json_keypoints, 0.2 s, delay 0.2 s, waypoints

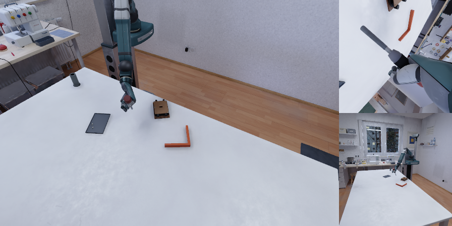R 433 -637 143, -13 -91 -39, 97 -3 -24, 0, tips 35 65 102, 20 40 65, 5 40 64. Base. Camera 942 -1101 780, -31 63 -71, 89 46 2
{"arm": {"points": [447.9, -527.5, 190.2, 422.9, -636.4, 145.3, 442.3, -637.1, 140.5], "thumb": [34.7, 64.8, 102.4], "index": [20.4, 39.8, 64.6], "middle": [5.4, 40.2, 63.7]}, "base": [0.0, 0.0, 0.000]}

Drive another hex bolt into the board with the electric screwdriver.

{"arm": {"points": [409.5, -608.2, 181.7, 366.5, -700.0, 116.7, 384.9, -701.1, 109.1], "thumb": [34.2, 65.6, 102.0], "index": [21.8, 48.9, 58.2], "middle": [5.7, 46.2, 58.9]}, "base": [0.6, 0.0, 0.000]}
